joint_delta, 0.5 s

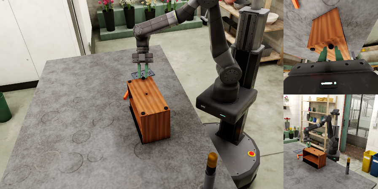R joints 49 27 81 36 74 81, 422 -308 203, 45 35 -82, -62 78 -1, 25. Torso joints 355. Base. Camera 1167 478 867, -55 -60 -59, -69 72 -8

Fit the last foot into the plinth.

R387484506272462679500 B500500500
